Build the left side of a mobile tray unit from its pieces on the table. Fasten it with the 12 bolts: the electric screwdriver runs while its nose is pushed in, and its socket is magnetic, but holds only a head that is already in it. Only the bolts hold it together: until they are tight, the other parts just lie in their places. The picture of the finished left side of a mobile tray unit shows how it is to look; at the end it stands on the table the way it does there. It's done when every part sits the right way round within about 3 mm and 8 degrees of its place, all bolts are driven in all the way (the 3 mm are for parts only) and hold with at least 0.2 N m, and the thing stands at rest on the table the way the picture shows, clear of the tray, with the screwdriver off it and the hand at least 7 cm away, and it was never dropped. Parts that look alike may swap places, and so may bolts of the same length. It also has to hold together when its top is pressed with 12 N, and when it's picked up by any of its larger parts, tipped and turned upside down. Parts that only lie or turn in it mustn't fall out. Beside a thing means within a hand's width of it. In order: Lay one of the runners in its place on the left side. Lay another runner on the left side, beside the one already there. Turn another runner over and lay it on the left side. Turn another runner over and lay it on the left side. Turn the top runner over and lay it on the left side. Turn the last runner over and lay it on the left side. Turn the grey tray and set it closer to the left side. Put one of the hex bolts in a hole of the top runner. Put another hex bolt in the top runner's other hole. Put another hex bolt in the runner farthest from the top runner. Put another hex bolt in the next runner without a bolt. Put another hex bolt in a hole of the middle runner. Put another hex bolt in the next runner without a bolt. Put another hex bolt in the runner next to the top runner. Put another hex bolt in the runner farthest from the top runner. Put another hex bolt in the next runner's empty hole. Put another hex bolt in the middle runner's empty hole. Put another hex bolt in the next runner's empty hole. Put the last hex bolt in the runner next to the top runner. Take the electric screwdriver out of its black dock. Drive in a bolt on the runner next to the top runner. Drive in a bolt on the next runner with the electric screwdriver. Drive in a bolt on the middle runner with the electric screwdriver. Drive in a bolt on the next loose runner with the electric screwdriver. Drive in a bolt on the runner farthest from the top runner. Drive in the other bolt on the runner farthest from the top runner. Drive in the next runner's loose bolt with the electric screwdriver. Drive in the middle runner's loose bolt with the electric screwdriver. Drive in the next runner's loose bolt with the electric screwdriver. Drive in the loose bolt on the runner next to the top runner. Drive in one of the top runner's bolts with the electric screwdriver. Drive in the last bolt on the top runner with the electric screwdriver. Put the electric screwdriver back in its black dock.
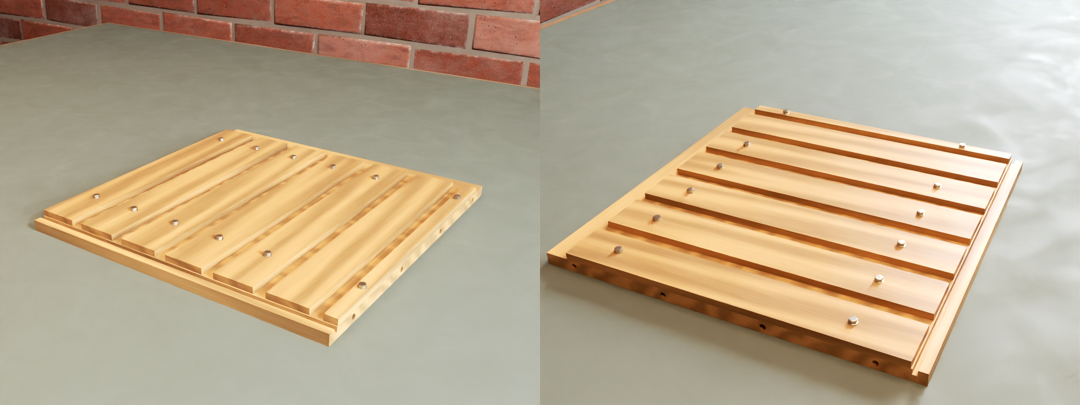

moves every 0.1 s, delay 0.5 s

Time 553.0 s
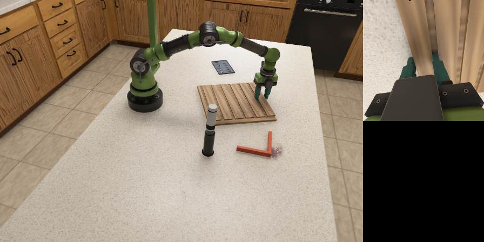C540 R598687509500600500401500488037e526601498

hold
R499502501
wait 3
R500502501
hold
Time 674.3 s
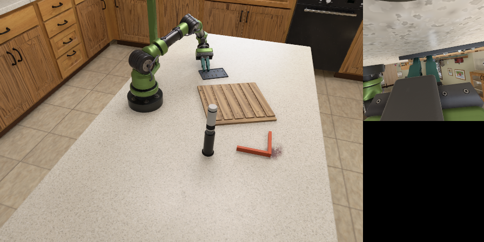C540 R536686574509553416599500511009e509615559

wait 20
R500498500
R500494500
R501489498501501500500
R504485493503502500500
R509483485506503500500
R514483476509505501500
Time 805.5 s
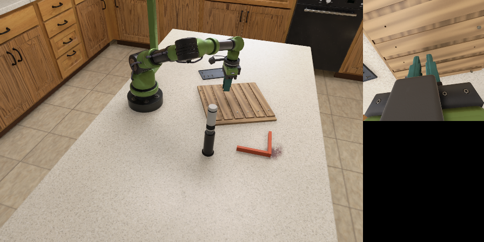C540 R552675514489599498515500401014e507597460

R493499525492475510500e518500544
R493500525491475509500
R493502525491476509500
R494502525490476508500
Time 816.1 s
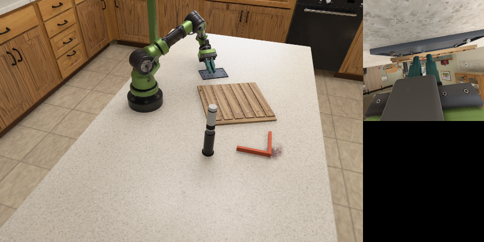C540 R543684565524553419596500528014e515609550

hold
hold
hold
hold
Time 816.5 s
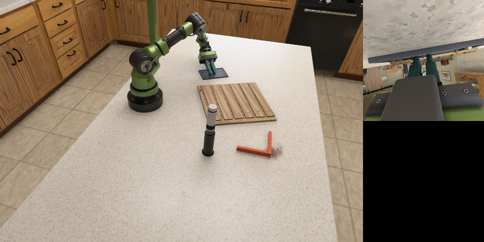C540 R544686565524553419596500528014e515610550

hold
hold
hold
hold
hold
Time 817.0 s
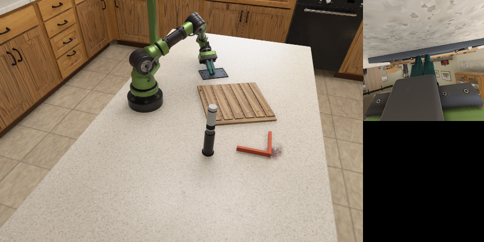C540 R544686565524553419596500528006e515610550

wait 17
R500496500
R500490500
R499485497501503501500
R499484492503507501500
R498485485506513501500
R497487480509517501500
R497489476511521501500e515489461
R496492474512524501500
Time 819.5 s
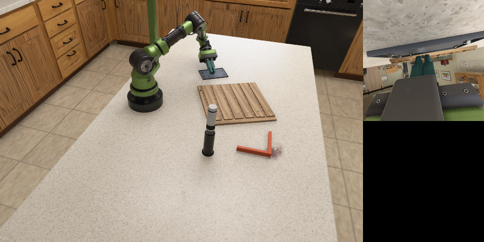C540 R544682564521554419597500525006e515607549

R497494473512526500500
R498495474512526498500
R499496474512526496500
R500497474512525495500e505496445
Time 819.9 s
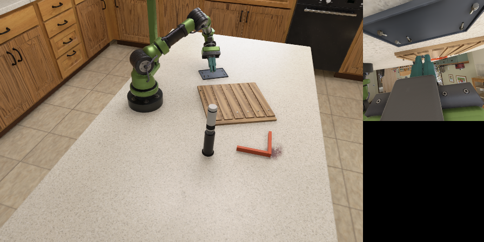C540 R543677556503564423600499504006e519601537

R500497474511525495500
R500498475511525494500
R501499475510525492500
R503499475509526491500e488500447
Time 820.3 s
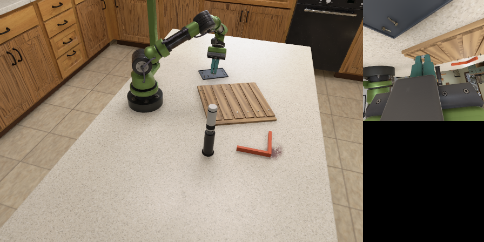C540 R542675545479577440594499466006e524598516

R503499475508526491500
R503500475508525491500
R503500474506525490500e477500455
R504499473505525489500
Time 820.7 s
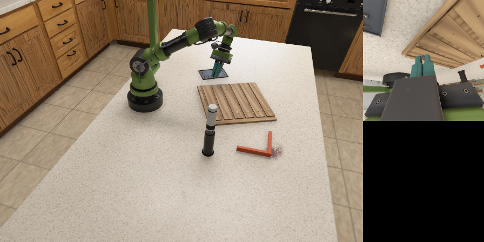C540 R542674533468589467572499430006e522596492

R505500473504525488500
R505500472503525488500e470500465
R505501472502525488500
R505502472501525487500
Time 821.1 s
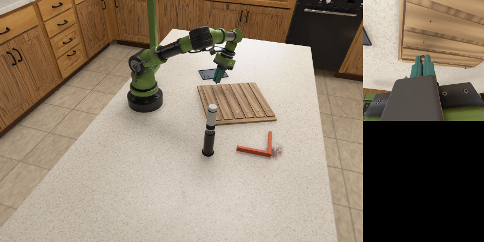C540 R543674523472595486545500411006e514596472

R505501472499525487500
R505501471498526487500e472498482
R505502470497526488500
R504504469496525488500
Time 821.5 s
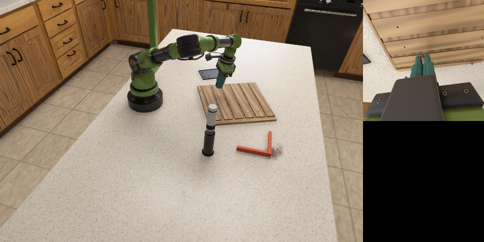C540 R546674511487599499510500400006e502596457

R503505469495525488500
R503506469494525489500e484495496
R503507471494523491500
R503509474494520492500
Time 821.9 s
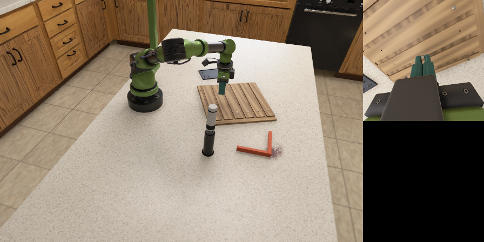C540 R548675497508600497467500405006e490595449

R502511480495514494500
R501511487496509497500
R500510494498505499500
R500507498
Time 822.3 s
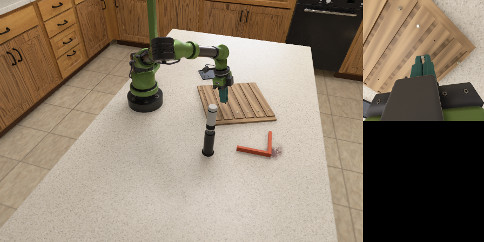C540 R549677486519597486440500420006e483593447

R500504500
hold
hold
hold
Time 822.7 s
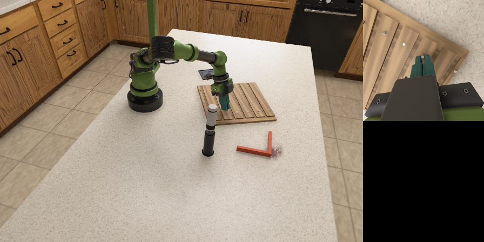C540 R550681480522595477428500430006e484593447

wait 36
R500500500500500499500
R500502500498500497500
R500503500497500496500
R500503500
R500503500
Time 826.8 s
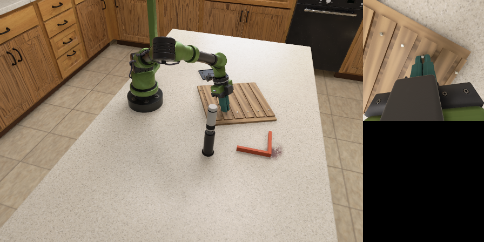C540 R550682480522595477428500430006e485593447

R500503500
R500502499
hold
hold
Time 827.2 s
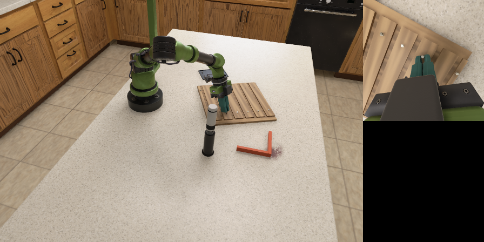C540 R550683480526593474428501430006e485593447

hold
hold
hold
hold
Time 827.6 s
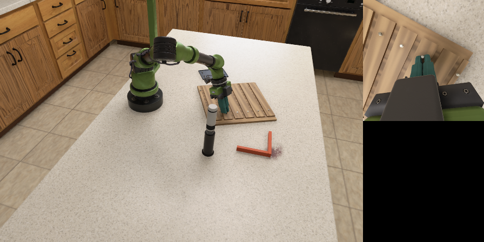C540 R550684479526593475428501430006e485593447

hold
hold
hold
hold
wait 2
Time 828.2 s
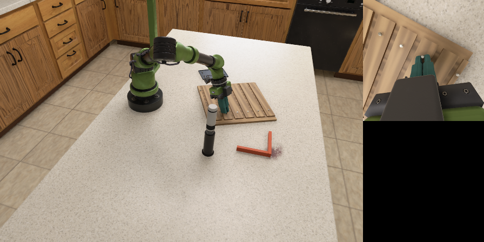C540 R550684479526593475428501430006e485593447

hold
hold
hold
R500501500
hold
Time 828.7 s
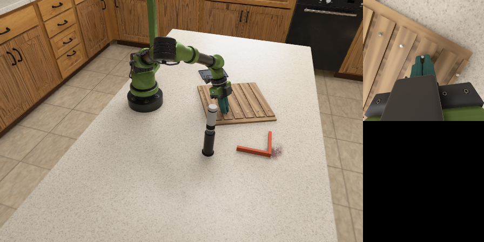C540 R550684479526593475428501430006e485593447

hold
hold
hold
hold
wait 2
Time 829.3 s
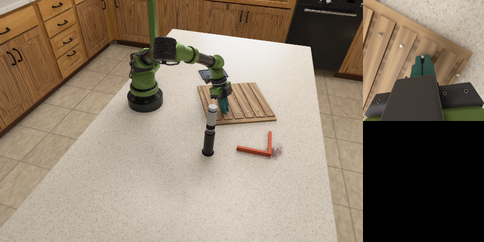C540 R550684479526593475428501430006e486593447

hold
hold
hold
hold
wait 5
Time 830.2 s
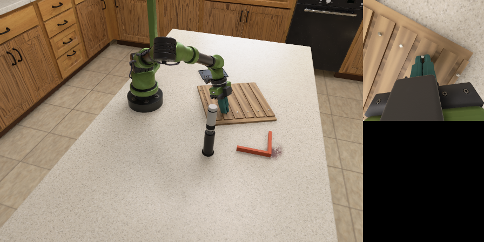C540 R550684479526593475428501430006e486593447

hold
hold
hold
hold
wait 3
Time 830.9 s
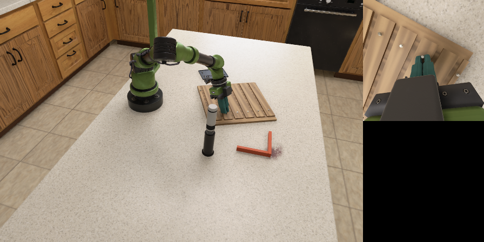C540 R550684479526593475428501430006e486593447

hold
hold
hold
hold
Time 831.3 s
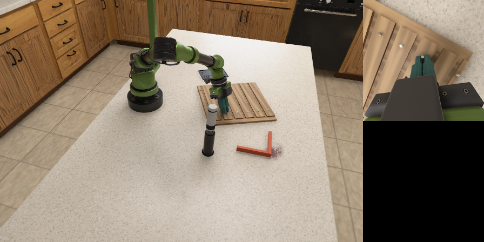C540 R550684479526593475428501430006e486593447

hold
hold
hold
hold
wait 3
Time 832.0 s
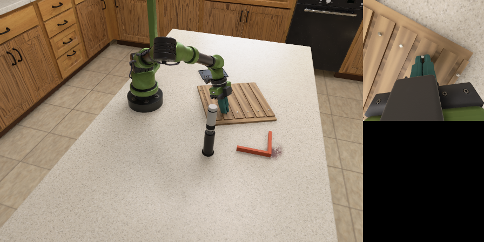C540 R550684479526593475428501430006e486593447

hold
hold
hold
hold
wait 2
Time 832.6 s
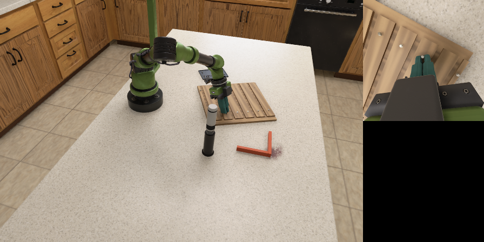C540 R550684479526593475428501430006e486593447

hold
hold
hold
hold
hold
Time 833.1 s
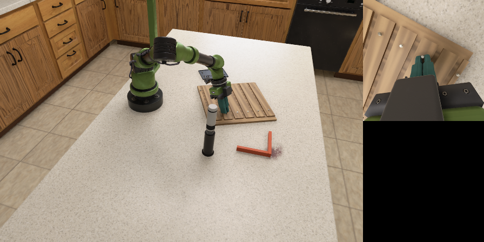C540 R550684479526593475428501430006e486593447

hold
hold
hold
hold
hold
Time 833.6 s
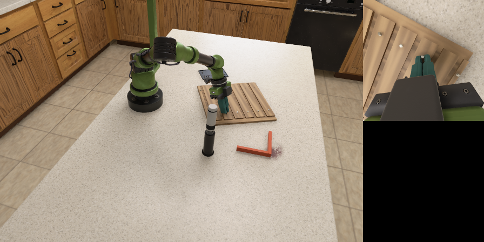C540 R550684479526593475428501430006e486593447

hold
hold
hold
hold
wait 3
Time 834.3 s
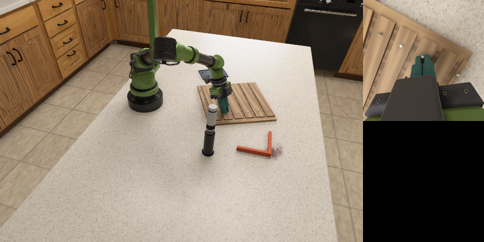C540 R550684479526593475428501430006e486593447

hold
hold
hold
hold
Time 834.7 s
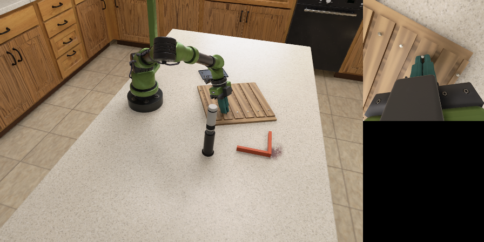C540 R550684479526593475428501430006e486593447

hold
hold
hold
hold
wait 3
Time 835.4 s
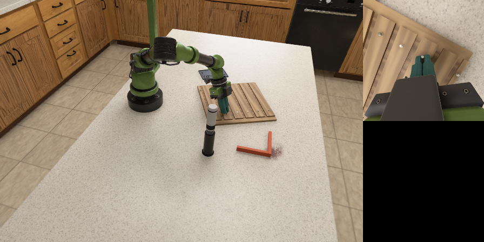C540 R550684479526593475428501430006e486593447

hold
hold
hold
hold
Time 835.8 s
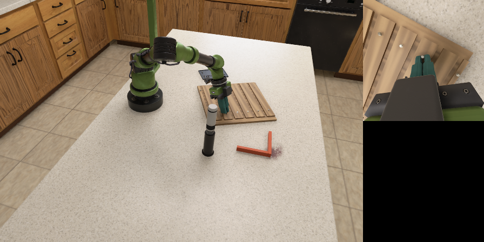C540 R550684479526593475428501430006e486593447

hold
hold
hold
hold
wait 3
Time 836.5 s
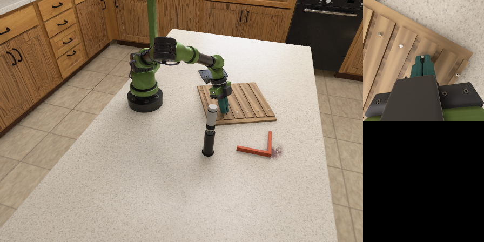C540 R550684479526593475428501430006e486593447

hold
hold
hold
hold
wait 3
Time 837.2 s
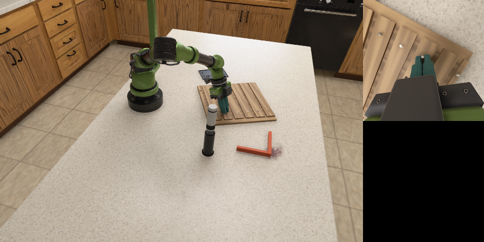C540 R550684479526593475428501430006e486593447

hold
hold
hold
hold
hold
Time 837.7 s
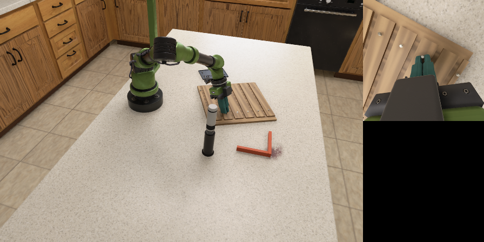C540 R550684479526593475428501430006e486593447

hold
hold
hold
hold
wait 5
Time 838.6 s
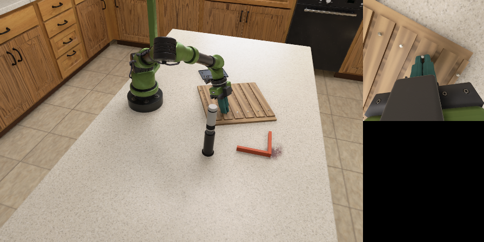C540 R550684479526593475428501430006e486593447

hold
hold
hold
hold
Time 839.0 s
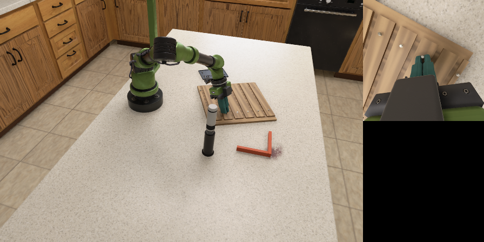C540 R550684479526593475428501430006e486593447

hold
hold
hold
hold
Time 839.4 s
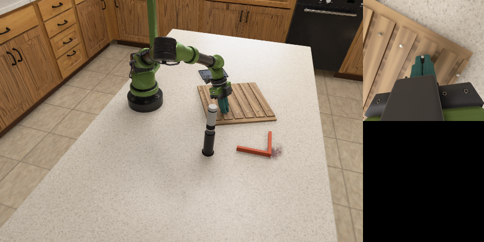C540 R550684479526593475428501430006e486593447

hold
hold
hold
hold
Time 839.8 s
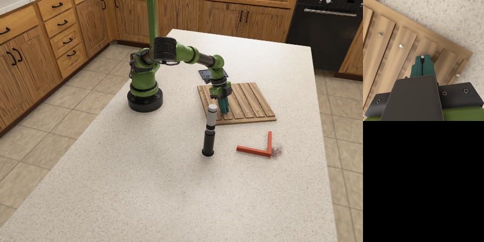C540 R550684479526593475428501430006e486593447

hold
hold
R500500500500500500515
R500500500500500500508
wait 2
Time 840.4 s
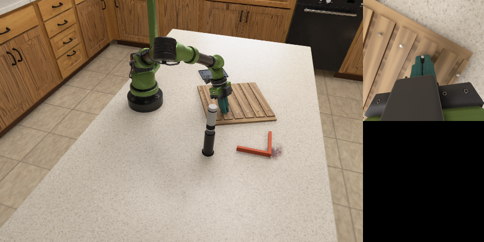C540 R550684479526593475428501430006e486593447

R500499500
R500496500
R500492503501500501500e498499500
R501487510503501502500
